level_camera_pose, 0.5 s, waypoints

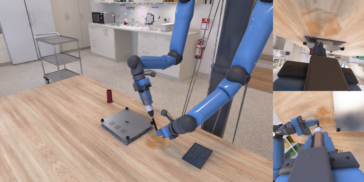R 58 483 854, 32 87 -39, -54 50 68, 33. L 119 627 778, -46 69 57, -78 0 -63, 2. Base. Camera 694, 0 44 90, 100 0 0
R515621464532587461446550568033 L530657445454569557422500437002 B500500500

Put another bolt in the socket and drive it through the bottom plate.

R515622463531587461446550568023 L530657445454568557422500437000
